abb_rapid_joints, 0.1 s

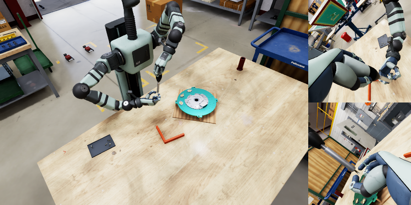R joints 102 68 30 125 -51 -12 -8, 433 -128 200, -3 97 25, 100 5 -7, 7, tips 14 25 91, 15 54 92, 6 36 62, -8 34 55. L joints 150 -1 39 77 -23 -49 -22, 449 -123 356, -10 -10 -99, -24 97 -7, 27, tips 13 -19 104, 20 -59 105, 5 -58 106, -9 -36 47. Torso joints 629. Base. Camera 1077 -656 983, -55 42 -72, 66 75 -7
T_ROB_R: MoveAbsJ [102.2,67.7,29.7,124.6,-51.0,-11.6,-8.1], vmax, fine, tool0;
T_ROB_R: g_MoveTo 7.5;
T_ROB_R: Set_thumb [14.3,25.2,90.5];
T_ROB_R: Set_index [14.6,54.2,91.6];
T_ROB_R: Set_middle [5.6,36.4,62.2];
T_ROB_R: Set_ring [-8.4,33.6,54.9];
T_ROB_L: MoveAbsJ [149.8,-1.0,38.9,76.9,-22.8,-49.4,-22.1], vmax, fine, tool0;
T_ROB_L: g_MoveTo 26.9;
T_ROB_L: Set_thumb [12.8,-18.8,104.4];
T_ROB_L: Set_index [19.7,-58.6,105.3];
T_ROB_L: Set_middle [5.1,-58.0,105.7];
T_ROB_L: Set_ring [-8.5,-36.1,46.8];
Set_torso [629.0];
Set_base [0.0,0.0,0.0];

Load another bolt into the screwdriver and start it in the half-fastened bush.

T_ROB_R: MoveAbsJ [102.4,68.2,29.4,124.3,-50.9,-12.3,-7.8], vmax, fine, tool0;
T_ROB_R: Set_thumb [14.2,25.3,90.5];
T_ROB_R: Set_index [14.6,54.8,91.7];
T_ROB_R: Set_middle [5.6,36.6,61.7];
T_ROB_R: Set_ring [-8.4,33.7,54.6];
T_ROB_L: MoveAbsJ [149.9,-0.9,39.0,76.7,-22.8,-49.7,-22.0], vmax, fine, tool0;
T_ROB_L: g_MoveTo 11.9;
T_ROB_L: Set_thumb [15.5,-48.8,93.5];
T_ROB_L: Set_index [18.5,-42.7,100.3];
T_ROB_L: Set_middle [4.7,-43.8,100.0];
Set_base [0.0,-0.2,0.0];
